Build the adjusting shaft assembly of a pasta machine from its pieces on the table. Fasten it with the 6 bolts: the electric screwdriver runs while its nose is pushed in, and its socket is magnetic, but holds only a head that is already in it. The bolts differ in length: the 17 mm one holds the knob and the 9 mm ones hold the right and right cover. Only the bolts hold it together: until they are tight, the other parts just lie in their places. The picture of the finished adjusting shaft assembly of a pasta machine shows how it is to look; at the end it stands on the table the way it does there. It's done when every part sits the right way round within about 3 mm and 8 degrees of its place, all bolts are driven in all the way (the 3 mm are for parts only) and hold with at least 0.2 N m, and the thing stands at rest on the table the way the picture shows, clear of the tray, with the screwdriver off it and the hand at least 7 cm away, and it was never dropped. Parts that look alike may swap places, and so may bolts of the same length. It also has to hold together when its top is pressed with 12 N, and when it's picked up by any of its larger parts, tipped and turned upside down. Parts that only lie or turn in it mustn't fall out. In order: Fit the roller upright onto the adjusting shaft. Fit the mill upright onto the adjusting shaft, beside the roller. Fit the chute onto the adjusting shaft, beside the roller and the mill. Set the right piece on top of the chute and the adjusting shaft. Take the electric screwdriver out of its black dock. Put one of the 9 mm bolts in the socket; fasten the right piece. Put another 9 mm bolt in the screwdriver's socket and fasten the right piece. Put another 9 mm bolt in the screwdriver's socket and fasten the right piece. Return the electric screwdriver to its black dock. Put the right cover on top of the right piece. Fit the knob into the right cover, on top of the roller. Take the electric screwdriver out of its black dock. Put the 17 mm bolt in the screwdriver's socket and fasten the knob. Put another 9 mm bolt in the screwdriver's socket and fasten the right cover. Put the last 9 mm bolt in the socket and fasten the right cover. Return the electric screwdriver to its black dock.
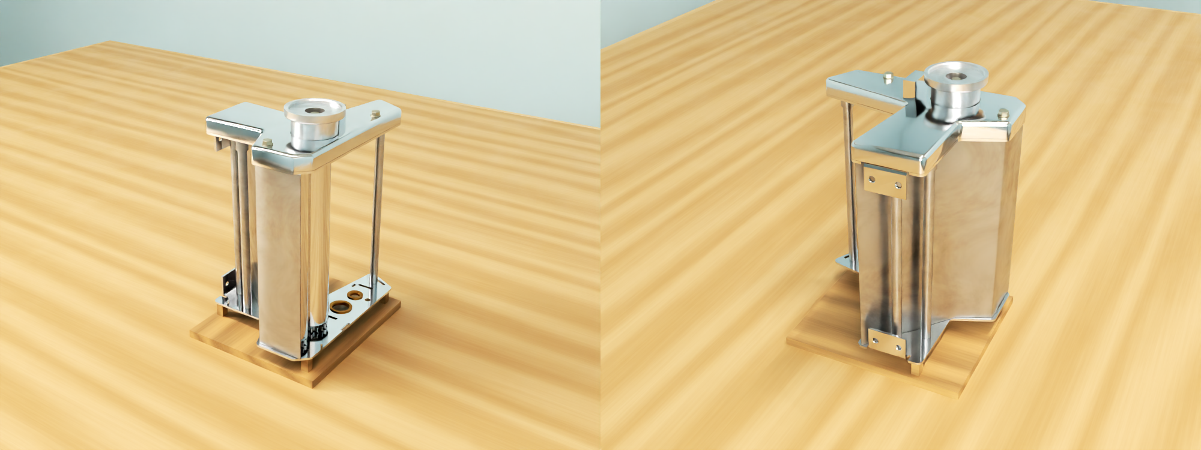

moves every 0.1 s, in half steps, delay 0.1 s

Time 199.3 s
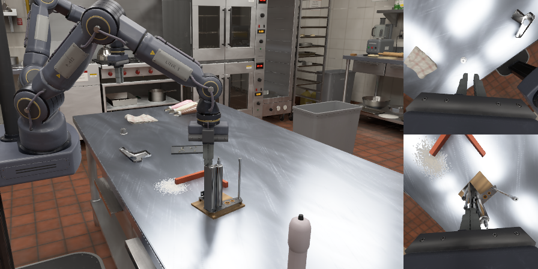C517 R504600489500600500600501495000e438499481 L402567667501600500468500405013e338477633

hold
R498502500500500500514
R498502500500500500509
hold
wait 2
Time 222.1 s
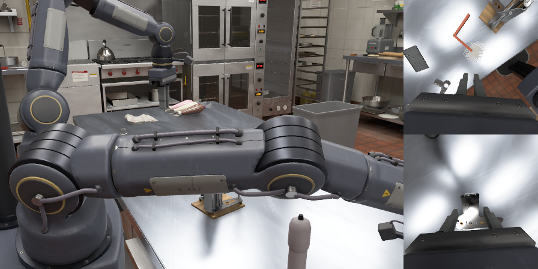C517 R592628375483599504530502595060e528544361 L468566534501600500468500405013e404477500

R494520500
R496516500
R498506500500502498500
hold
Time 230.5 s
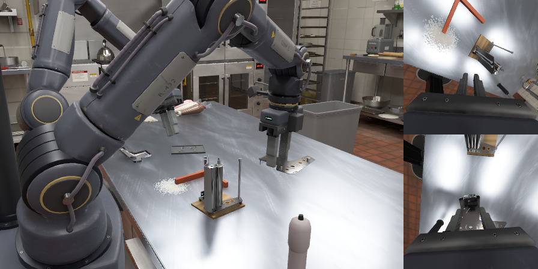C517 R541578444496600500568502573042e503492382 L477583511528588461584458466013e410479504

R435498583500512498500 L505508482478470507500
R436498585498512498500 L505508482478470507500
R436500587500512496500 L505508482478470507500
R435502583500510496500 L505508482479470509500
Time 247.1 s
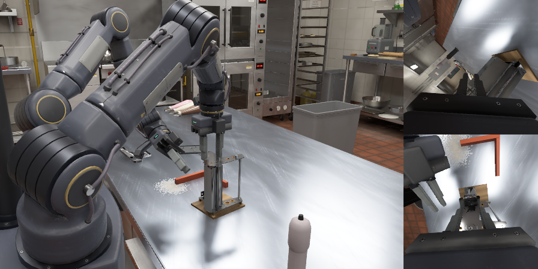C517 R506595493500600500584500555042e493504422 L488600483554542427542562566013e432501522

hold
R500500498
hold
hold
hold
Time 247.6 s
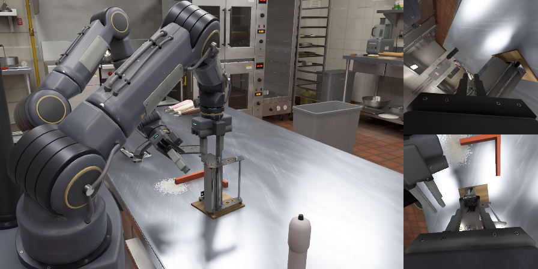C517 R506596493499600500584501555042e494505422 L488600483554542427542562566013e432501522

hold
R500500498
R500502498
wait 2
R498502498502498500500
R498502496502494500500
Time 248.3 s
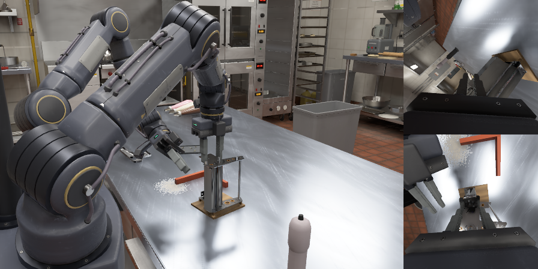C517 R506597493499600500584501554042e494505422 L488600483554542427542562566013e432501522

R498502496500496500500
R500502498500502500500
R502504498500506498500
R502504498500506498500
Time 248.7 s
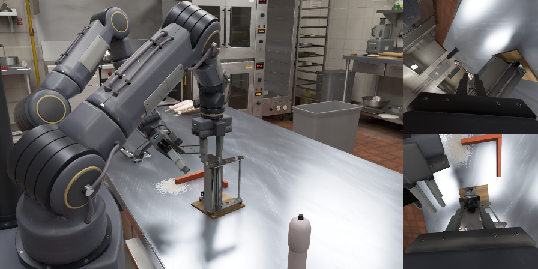C517 R506597493499600501583500555042e494505422 L488600483554542427542562566013e432501522

R500502498
R498502498500500500500
R498502498500498500500
R498502498500496500500
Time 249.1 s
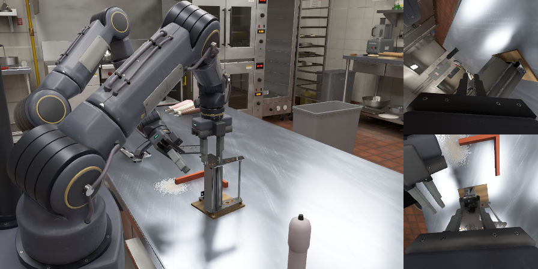C517 R506597493500600501584500554042e494504422 L488600483554542427542562566013e432501522

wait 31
R500498496
R500496496
hold
R500496498500502500500
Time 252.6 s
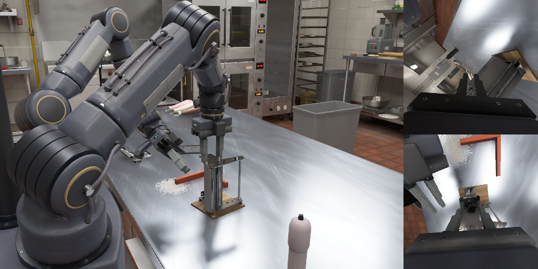C517 R506597493499600500584500555042e494504422 L488600483554542427542562566013e432501522

hold
R500498498500502500500
hold
hold
hold
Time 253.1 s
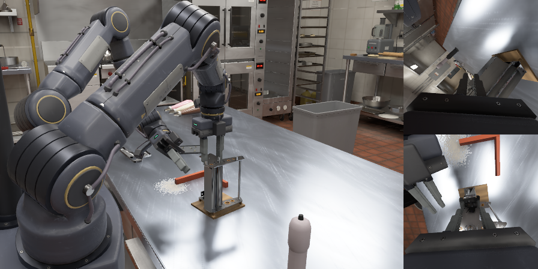C517 R507596493499600500584501554042e494504422 L488600483554542427542562566013e432501522

hold
hold
hold
R500498498500500500514
R500498498500500500510
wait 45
R498486496500502500500
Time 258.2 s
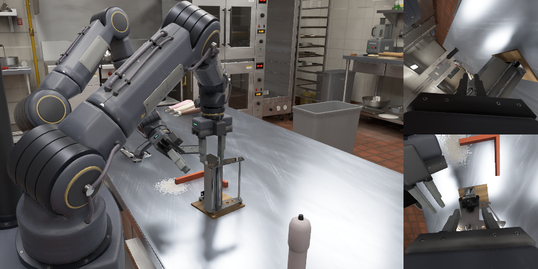C517 R507596493499600500584500554052e494505422 L488600483554542427542562566013e432501522

R498460496502504502500
R498438496505510508500
R502434494507520516500
R507444485507526522460
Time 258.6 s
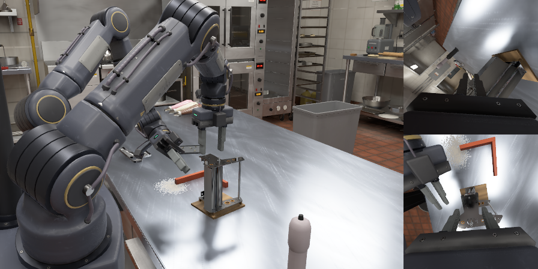C517 R506588493496600502587502549052e493502420 L488600483554542427542562566013e432501522

R512460473506528524460
R516474465506528524460
R516486463504528526500
R518492465504528526461
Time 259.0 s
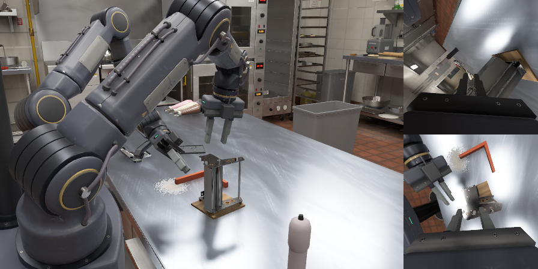C517 R509581488481598509594515532032e498499411 L488600483554542427542562566013e432501522

R520496465502528526500
R518500465502526526500
R516506467500526526500
R516512469498526528500
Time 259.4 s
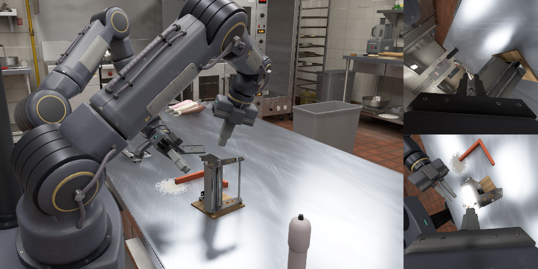C517 R513581481466593516594532514000e504500403 L488600483554542427542562566013e432501522

R514520473498526528500
R512528475498526528500
R507534482496524528500
R503538488494524528500
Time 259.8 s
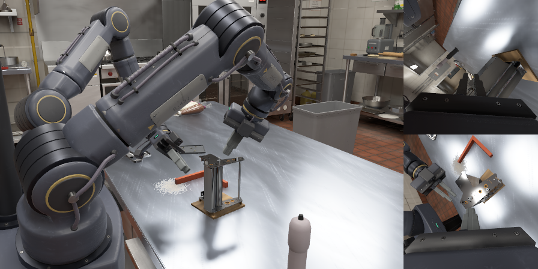C517 R516585476451585522586551496000e510505398 L488600483554542427542562566013e432501522

R499542492494524528500
R496544494494522528500
R492548497494520528500
R486550499492518527500
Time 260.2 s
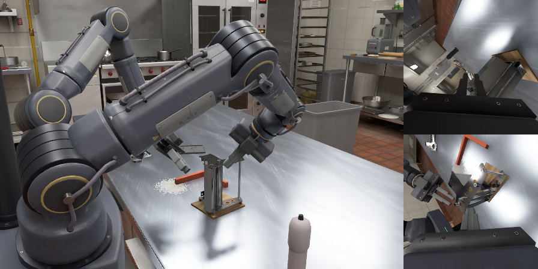C517 R515596475437573528570568479000e517516397 L488600483554542427542562566013e432501522

R476548504493512518500
R474534508497508510500
R482518505
hold
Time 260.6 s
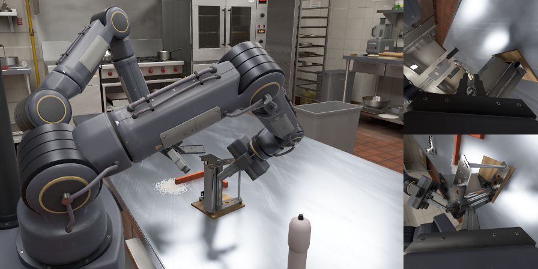C517 R511603476433567530561574472000e519522399 L488600483554542427542562566013e432501522

hold
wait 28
R498498500
R496498502
R494498504
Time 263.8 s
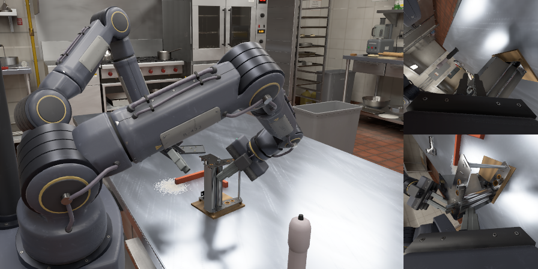C517 R511603476433568530562574472000e519522399 L488600483554542427542562566013e432501522

R494500502
R494500500
hold
R496498498
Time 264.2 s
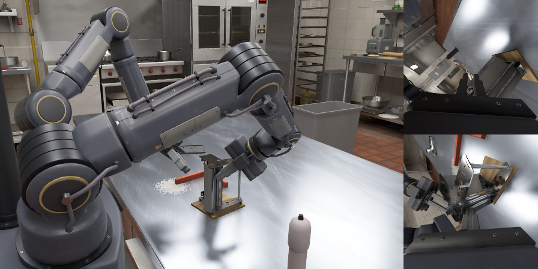C517 R510603477433568530562574472000e519522399 L488600483554542427542562566013e432501522

hold
R496498496
hold
hold
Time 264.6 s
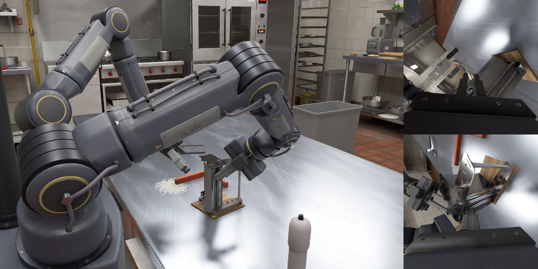C517 R510603477433568530562574472000e519522399 L488600483554542427542562566013e432501522

R496498498
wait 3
R496498498
hold
hold
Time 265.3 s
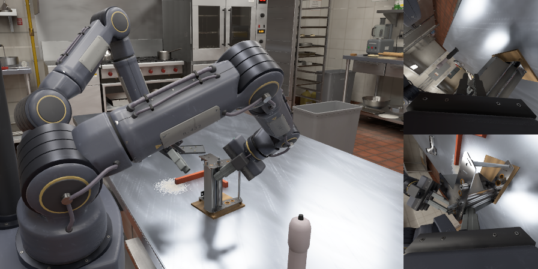C517 R509603477433568530562574472000e519521399 L488600483554542427542562566013e432501522

hold
hold
hold
hold
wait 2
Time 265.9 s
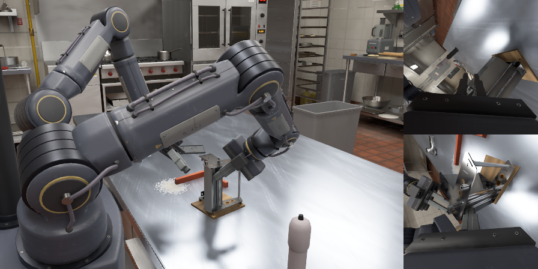C517 R509603477433568530562574472000e519521399 L488600483554542427542562566013e432501522

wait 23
R502500496
R506500494
R512500493
R514498493
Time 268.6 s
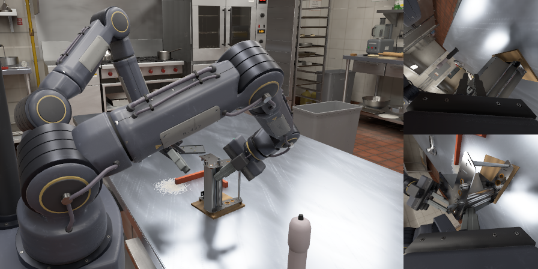C517 R510603476433568530562574472000e519522399 L488600483554542427542562566013e432501522

R513498491
R513498491
hold
R502500498
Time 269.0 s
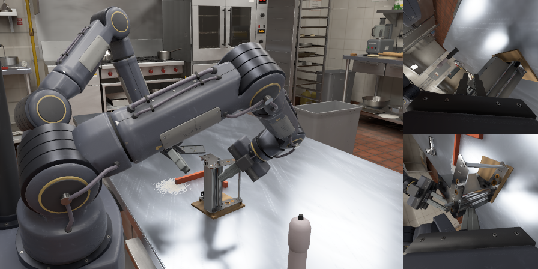C517 R513603475433568530562574472000e520522398 L488600483554542427542562566013e432501522

hold
hold
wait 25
R510488493502498498500
R523472488502496496500
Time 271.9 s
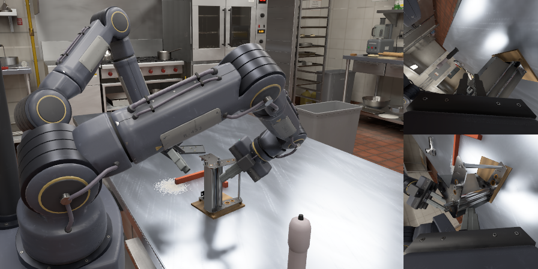C517 R514603475433568530562574473000e520522398 L488600483554542427542562566013e432501522

R529456488503492488500
R521448491507486480540
R512444495508480473540
R506446498508478471540
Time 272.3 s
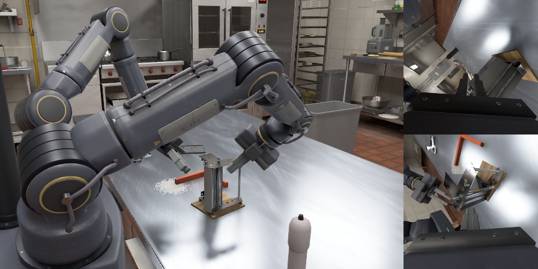C517 R518594473438573528571568480000e518518397 L488600483554542427542562566013e432501522

R500450502506476470540
R496456506504478470540
R491462513504476472539
R487468515504476474500
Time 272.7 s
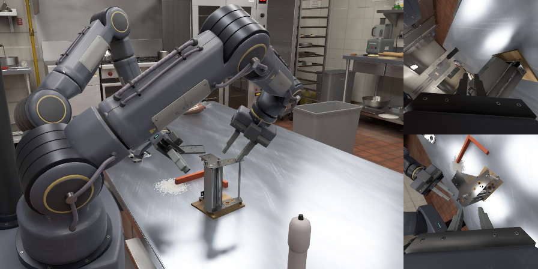C517 R519585474451584522586551495042e512508397 L488600483554542427542562566013e432501522

R483474521504474474500
R482478525502474472500
R478488530500474472500
R478494530500474474500
